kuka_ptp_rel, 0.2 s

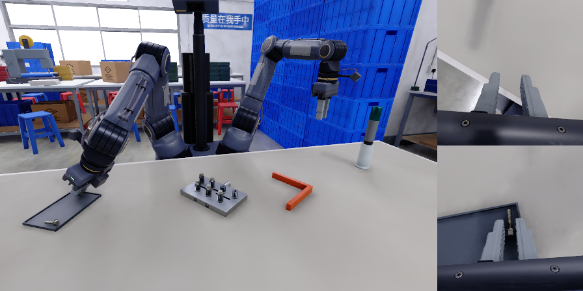R joints -26 43 -53 89 -26 70 118, 426 -420 23, -35 -54 -76, -84 55 0, 14. L joints -24 -6 -37 93 -23 87 17, 332 401 172, 1 0 -100, 50 -86 1, 25. Torso joints 309. Base. Camera 1046 -164 369, -91 22 -36, 23 97 0

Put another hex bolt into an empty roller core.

R: PTP_REL {A1 -0.11, A2 -0.17, A3 -0.07, A4 -0.03, A5 -0.06, A6 0.17, A7 -0.09}
R: GRIP(0.0)
